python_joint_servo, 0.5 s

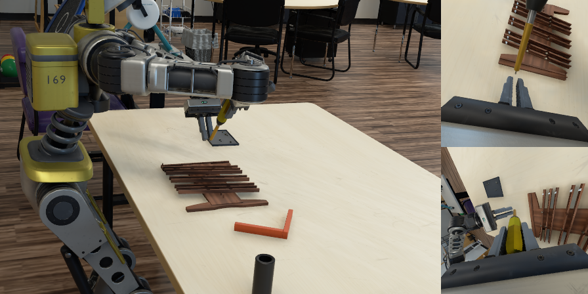R joints 92 36 -95 104 -73 50 63, 429 10 962, 0 63 -78, -1 -78 -63, 31. L joints 65 56 -85 101 -74 53 -59, 424 142 831, 0 -61 -79, -100 1 0, 9. Torso joints 387. Base. Camera -263 -1587 1481, 37 86 -34, 93 -37 7
right.servo_j([1.602, 0.622, -1.661, 1.821, -1.279, 0.869, 1.092])
right.gripper.move(0.031)
left.servo_j([1.133, 0.975, -1.478, 1.756, -1.299, 0.928, -1.022])
left.gripper.move(0.009)
torso.move(0.387)
base.move(0.000, 0.000, 0.000)

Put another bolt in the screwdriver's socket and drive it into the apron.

right.servo_j([1.848, 0.334, -1.771, 1.748, -1.308, 1.254, 1.370])
right.gripper.move(0.021)
left.servo_j([0.994, 0.886, -1.423, 1.698, -1.116, 0.944, -1.330])
left.gripper.move(0.000)
